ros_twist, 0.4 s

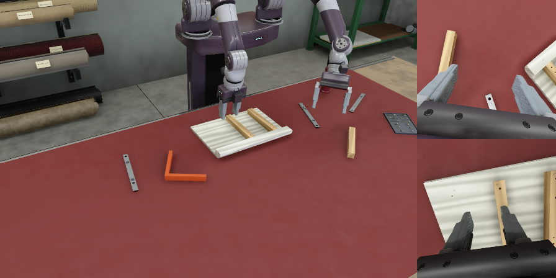R 424 -249 836, -14 0 -99, 0 100 0, 48. L 623 51 877, 35 -40 -85, -75 -66 0, 94. Base. Camera 1396 -893 1543, -71 41 -58, 49 87 1

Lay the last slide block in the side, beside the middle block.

right_twist: {linear: {x: 0.000, y: 0.000, z: 0.000}, angular: {x: 0.00, y: 0.00, z: 0.00}}
right_gripper: {position: 0.048}
left_twist: {linear: {x: 0.074, y: 0.088, z: -0.058}, angular: {x: 0.00, y: 0.00, z: 0.02}}
left_gripper: {position: 0.044}
cmd_vel: {linear: {x: 0.000, y: 0.000}, angular: {z: 0.000}}
